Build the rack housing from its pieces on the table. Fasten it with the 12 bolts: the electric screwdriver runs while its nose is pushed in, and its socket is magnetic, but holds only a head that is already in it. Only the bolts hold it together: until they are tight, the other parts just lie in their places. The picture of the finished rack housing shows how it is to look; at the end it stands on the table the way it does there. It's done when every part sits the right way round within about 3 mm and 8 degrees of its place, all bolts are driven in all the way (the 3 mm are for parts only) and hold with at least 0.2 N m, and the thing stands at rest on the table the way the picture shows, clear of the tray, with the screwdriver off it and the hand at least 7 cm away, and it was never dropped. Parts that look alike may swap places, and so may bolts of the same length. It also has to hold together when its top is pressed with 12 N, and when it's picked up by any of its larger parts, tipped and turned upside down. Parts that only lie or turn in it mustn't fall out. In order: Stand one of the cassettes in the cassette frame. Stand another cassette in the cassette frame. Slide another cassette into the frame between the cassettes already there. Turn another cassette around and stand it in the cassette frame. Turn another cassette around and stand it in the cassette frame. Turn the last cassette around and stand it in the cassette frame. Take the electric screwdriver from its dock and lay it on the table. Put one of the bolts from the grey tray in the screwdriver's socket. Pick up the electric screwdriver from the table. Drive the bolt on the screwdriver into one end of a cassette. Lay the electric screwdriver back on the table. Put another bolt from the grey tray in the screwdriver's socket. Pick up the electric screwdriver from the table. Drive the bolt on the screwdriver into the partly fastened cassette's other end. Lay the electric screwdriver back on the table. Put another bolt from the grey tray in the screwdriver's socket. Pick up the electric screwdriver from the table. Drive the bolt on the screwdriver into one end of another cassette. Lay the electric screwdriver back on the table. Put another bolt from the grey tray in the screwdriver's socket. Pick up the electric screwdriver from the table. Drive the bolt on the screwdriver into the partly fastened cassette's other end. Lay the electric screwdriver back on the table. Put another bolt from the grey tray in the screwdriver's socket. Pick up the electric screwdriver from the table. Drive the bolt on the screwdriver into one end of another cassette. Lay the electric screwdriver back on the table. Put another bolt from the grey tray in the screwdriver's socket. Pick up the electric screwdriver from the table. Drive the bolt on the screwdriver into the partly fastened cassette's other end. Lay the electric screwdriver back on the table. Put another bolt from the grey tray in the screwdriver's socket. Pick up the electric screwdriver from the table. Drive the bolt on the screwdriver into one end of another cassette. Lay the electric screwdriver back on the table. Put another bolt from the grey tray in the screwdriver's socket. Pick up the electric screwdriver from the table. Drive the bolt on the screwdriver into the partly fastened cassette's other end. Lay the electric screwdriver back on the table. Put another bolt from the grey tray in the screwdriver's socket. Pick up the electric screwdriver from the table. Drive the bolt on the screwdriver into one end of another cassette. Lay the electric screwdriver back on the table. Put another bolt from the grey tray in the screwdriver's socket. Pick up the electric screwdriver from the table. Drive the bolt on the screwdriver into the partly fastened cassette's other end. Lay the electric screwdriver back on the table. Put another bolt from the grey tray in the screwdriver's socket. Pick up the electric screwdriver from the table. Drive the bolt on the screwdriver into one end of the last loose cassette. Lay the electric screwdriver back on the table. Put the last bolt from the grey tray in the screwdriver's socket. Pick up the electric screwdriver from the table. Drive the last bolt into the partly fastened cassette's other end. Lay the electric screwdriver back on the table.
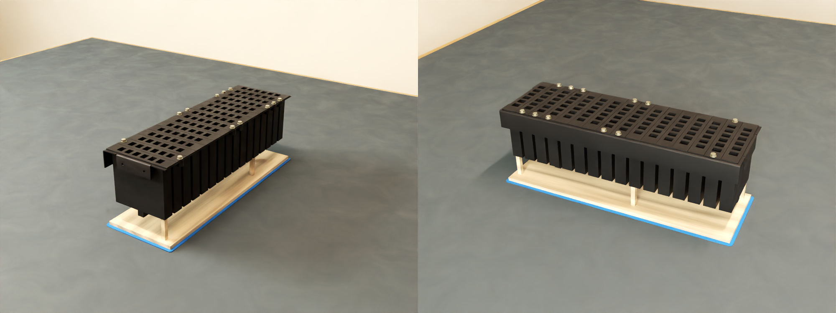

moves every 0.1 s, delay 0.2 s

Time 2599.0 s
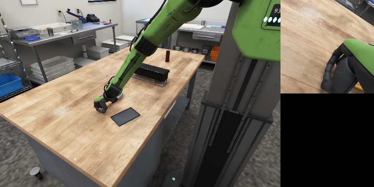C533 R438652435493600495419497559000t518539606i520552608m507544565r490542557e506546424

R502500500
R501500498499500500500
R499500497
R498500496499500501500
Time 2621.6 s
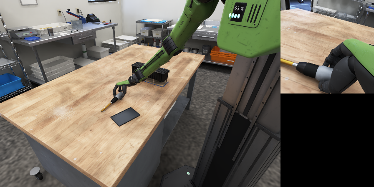C533 R461647471468590472415485550028t515525624i524569625m506567625r489543556e541555450

R498468501498498497500
R496465502501493499500
R493467503504485502500
R492470504506481504500
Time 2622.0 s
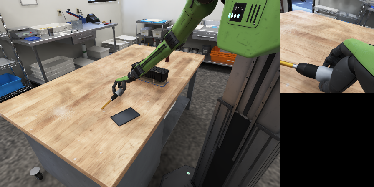C533 R461638471471591470413489548028t514525624i523568625m506567625r489543556e545547458

R492471504506479505500
R494470503506478506500t503519495
R496470502506478505500
R496470499506479505500
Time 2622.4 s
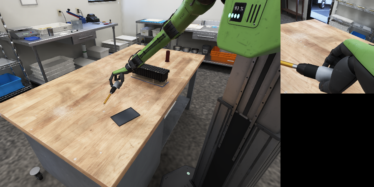C533 R458625473475592470404482523028t514525624i523568625m506567625r489543556e543536466

R496471497505479505500
R497474496505480504500
R498477496504483504500
R499482497502487503500
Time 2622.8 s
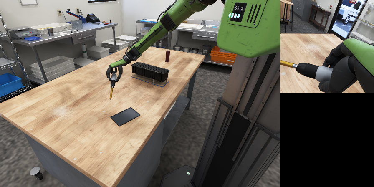C533 R456613473478593471404474489028t514525624i523568625m506566625r489543556e538527470

R500488498501492502500
R501493499501496501500
R501497499500498500500
hold
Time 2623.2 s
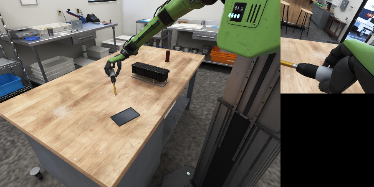C533 R455606471480594471409471469028t514525624i523568625m506566625r489543556e535522471

hold
hold
R500499501 B500500497
R503499505500501500500 B500500489
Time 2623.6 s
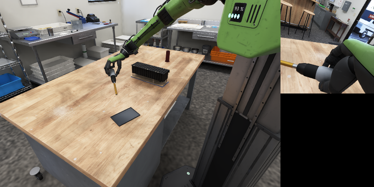C533 R456605471480594471410471468028t514525624i523568625m506566625r489543556e535521472

R508501513500502499500 B500500475
R515503522499504499500 B500500461
R521504528498504500500 B500500449
R523503527499504500500 B500500439
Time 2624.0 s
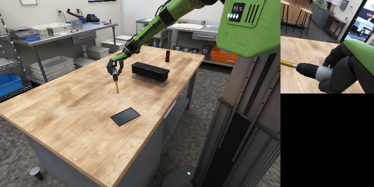C533 R463606481479594473408472474028t515525624i523568625m506566625r489543556e543522475

R522502522499504500500 B500500432
R519501516499504500500 B500500427
R515500511 B500500425
R510499506500502500500 B500500426
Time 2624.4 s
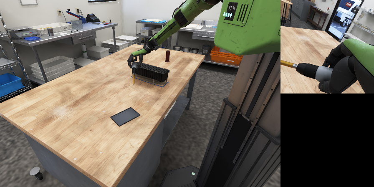C533 R493607508474593476404472495028t515525624i523568625m506566625r489543556e561525479

B500500429
R497499498500500500500 B500500435
R489498494501498500500 B500500443
R482497492501497499500 B500500454
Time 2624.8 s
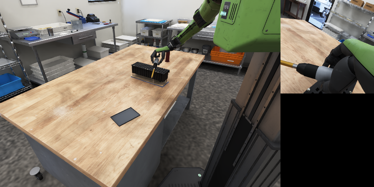C533 R533608528468593483406471519028t515525624i523568625m506566625r489543556e588527481

R476496490501497499500 B500500466
R470496488501497500500 B500500480
R467495486501496500500
R468494486501496500500
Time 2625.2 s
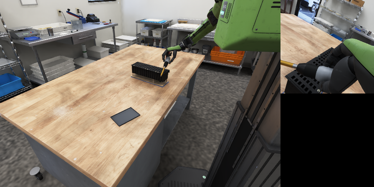C533 R550607532467594487408472529028t515525624i523568625m506566625r489543556e605524481

R476495489501497500500
R487496493m500492498
R496497497
R500498499
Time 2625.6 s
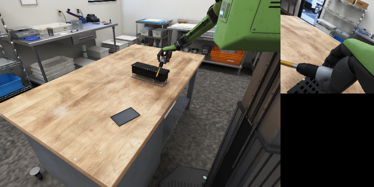C533 R540606527468594487407472524028t515525624i523568625m506566625r489543556e605521482

R500499499m500492497
hold
hold
hold
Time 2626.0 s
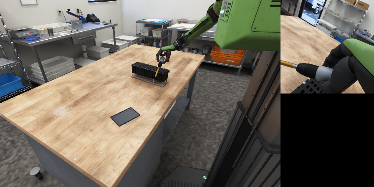C533 R538605527468594487407471524028t515525624i523568625m506566626r489543556e604521483

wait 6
R500498499
R500494499t503520495
R500486500e500487500
R500478499e500479500
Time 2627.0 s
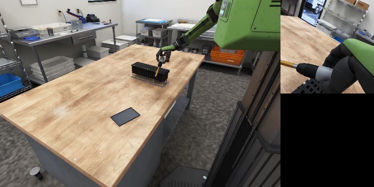C533 R538605526468594487407471524028t515525624i523568625m506566625r489543556e604521483

R500472499e500474500
R501470499e501470499
R501470499e501470499
R501472498e502472498
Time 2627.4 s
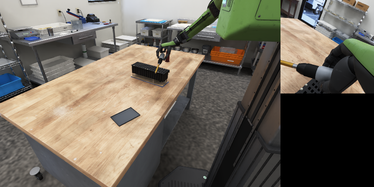C533 R538597527468594487407471524028t515525624i523568625m506566625r489543556e604513483

R501476498e502476497
R501484498e503484497
hold
hold
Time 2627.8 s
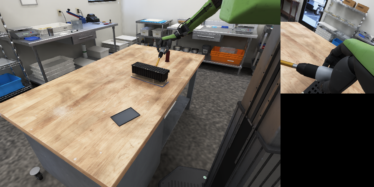C533 R538586527468594486407472523028t515525624i523568625m506566625r489543556e604502483

hold
hold
hold
hold
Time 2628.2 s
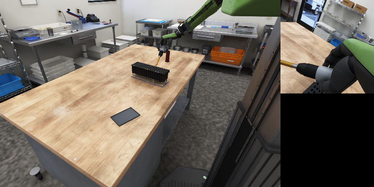C533 R538585526468594487407471524028t515525624i523568625m506566625r489543556e604500482

R501498498501499500500
R502498496504494501500
R504498494507489501500
R505498492510485502500
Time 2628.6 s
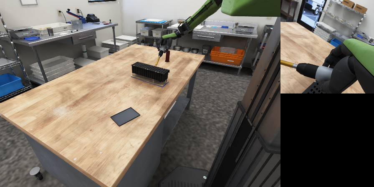C533 R539585526468594488407471523028t515525624i523568625m506566625r489543556e604500483

R504497491513482503500m499492497
R502497492515482504500
R501497493516482505500
R500497494517482505500
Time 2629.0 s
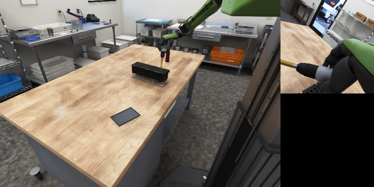C533 R540584524467594495406467499028t515525624i523568625m506566625r489543556e605500483

R500496495517483505500
R499495495516484506500
R499495496516484507500
R499495496517484507500
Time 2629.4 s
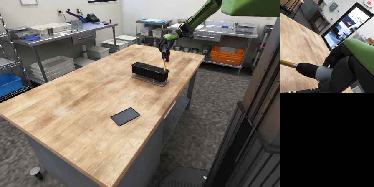C533 R540583522460591509413465465027t515525624i523568625m505566625r489543556e605500483

R498495496517484507500
R498494496517484508500
R498494496517485508500
R497495495517486509500
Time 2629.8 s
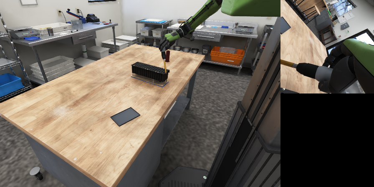C533 R539581521447583520428469437027t515525624i523568625m505566625r489543556e605500482

R497496494518486509500
R498496493518486510500t501519494
R499497493517488510500
R499499493516490509500t501519495
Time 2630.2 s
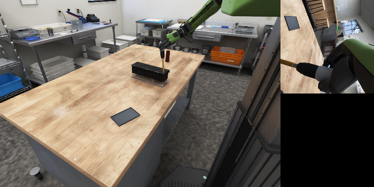C533 R537579519432568527448481417027t516525624i523568625m505566625r489543556e605500482

R500500494514492508500
R500501496510495506500t500519495
R499500497506497503500
hold
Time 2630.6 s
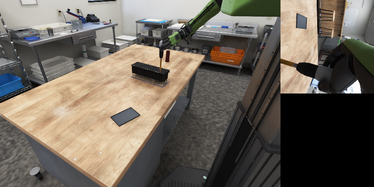C533 R536578517419551530464496407027t516525624i523568625m505566625r489543556e607502481

hold
R500500500500500500500
hold
hold
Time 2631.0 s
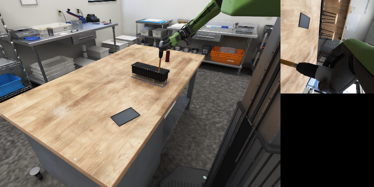C533 R536578516417547530466500406027t516525624i523568625m505566625r489543556e607502481

hold
Rt500519495
R500499499
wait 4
R501500499500500499500
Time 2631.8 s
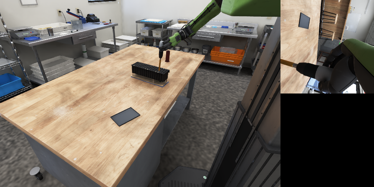C533 R536578516417547530466500406027t515525624i523568625m505566625r489543556e607502481

R503502499501500497500
R504503498t499519495
R502503498500501499500
R500502499
R500500500500501500500t500519495
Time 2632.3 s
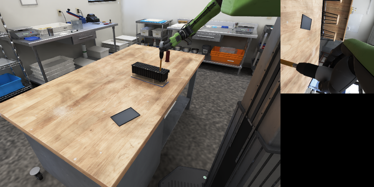C533 R537579516418549530466502406027t515525624i523568625m505566625r489543556e607502481

R500500500
hold
hold
R500499499
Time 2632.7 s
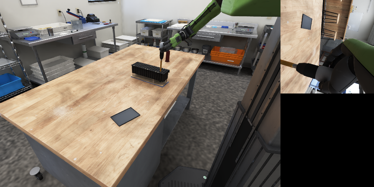C533 R537580516419550531465501406027t515525624i523568625m505566625r489543556e608502481

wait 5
R499499498
R499500496500499500500
hold
hold
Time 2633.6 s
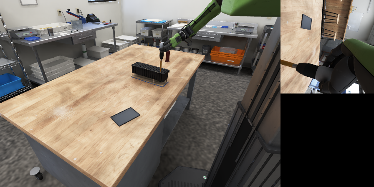C533 R537580515419549531465501406027t515525624i523568625m505566625r489543556e608502481

hold
hold
Rm500493498
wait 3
Rm500492497
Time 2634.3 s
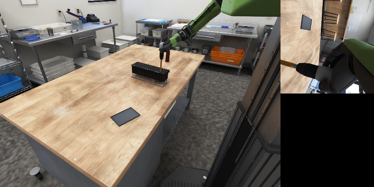C533 R537580515419550530466501406027t514525624i523568625m506566626r489543556e608502481

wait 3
R499500500500501500500
R499501500t501519495
R499503500500502500500
hold
R500501499
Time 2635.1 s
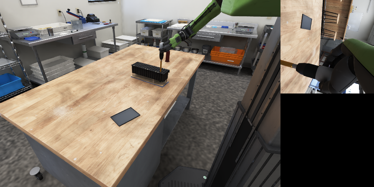C533 R536580515419550531465501406027t514525624i523568625m506566626r489543556e608502480

hold
hold
hold
hold
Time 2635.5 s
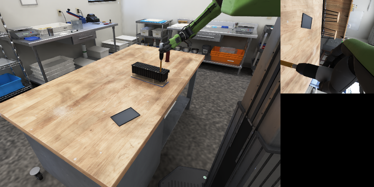C533 R536581515419549532464501407027t514525624i523568625m506566626r489543556e608503480

Rt502519495
hold
R500498500500499500500
R500496500500498500500
R500496500
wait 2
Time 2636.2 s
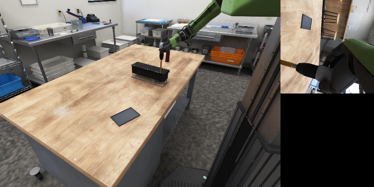C533 R536580515419550531465501406027t515525624i523568625m506566626r489543556e608502480

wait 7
R499499499
R498499499
hold
hold
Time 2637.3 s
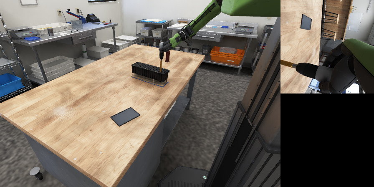C533 R536580515419549531465501406027t515525624i523568625m506566626r489543556e608502481

hold
hold
Rt502518495
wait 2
Ri499489497
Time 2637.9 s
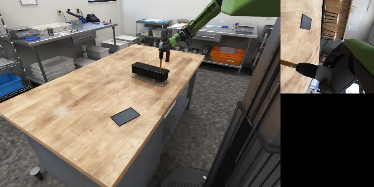C533 R536580515419549531465501406027t515525624i523568625m506566625r489543556e608502481

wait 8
Rt501518495
hold
hold
R500500500
R501500501501501500500
R501502501500502500500
R500503500500502500500
